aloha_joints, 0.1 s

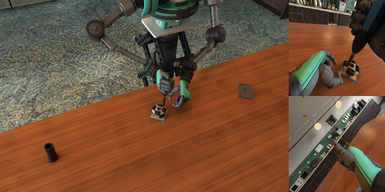R joints 12 70 -48 121 115 54 29, 501 -244 984, 79 61 6, 60 -79 10, 0, tips 65 95 80, 22 46 78, 5 44 76, -11 41 74, -29 52 77. L joints 37 0 -67 77 7 -38 86, 458 -246 810, -4 -71 -71, -100 6 0, 13, tips 18 -27 106, 18 -67 108, 6 -44 74, -10 -40 66, -21 -39 60. Torso joints 280. Base. Camera 1253 -804 1810, -63 32 -70, 44 90 2
[0.653, 0.001, -1.163, 1.336, 0.124, -0.667, 1.506, 0.14, 0.018, -0.027, 0.106, 0.018, -0.067, 0.108, 0.006, -0.044, 0.074, -0.010, -0.040, 0.066, -0.021, -0.039, 0.060, 0.211, 1.228, -0.845, 2.108, 2.009, 0.948, 0.505, 0.00, 0.065, 0.095, 0.080, 0.022, 0.046, 0.078, 0.005, 0.044, 0.076, -0.011, 0.041, 0.074, -0.029, 0.052, 0.077, 0.280, 0.000, 0.000, 0.000]

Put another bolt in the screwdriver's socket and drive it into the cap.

[0.652, 0.003, -1.163, 1.338, 0.123, -0.668, 1.506, 0.14, 0.018, -0.027, 0.106, 0.018, -0.066, 0.108, 0.006, -0.044, 0.074, -0.010, -0.040, 0.066, -0.021, -0.039, 0.060, 0.208, 1.232, -0.843, 2.120, 2.014, 0.955, 0.500, 0.00, 0.064, 0.096, 0.080, 0.022, 0.046, 0.075, 0.005, 0.045, 0.073, -0.011, 0.042, 0.071, -0.029, 0.051, 0.077, 0.280, 0.000, 0.000, 0.000]
